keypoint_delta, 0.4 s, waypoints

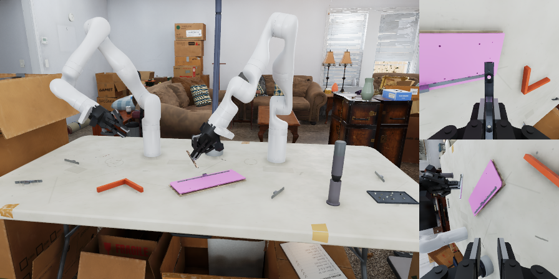R -370 326 1260, 82 56 -11, -55 83 11, 20. L -52 393 1155, -55 83 8, -72 -42 -55, 6. Camera 542, 0 28 96, 100 0 0

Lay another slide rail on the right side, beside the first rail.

R418507536467556518450540494 L420530502600548488597530479
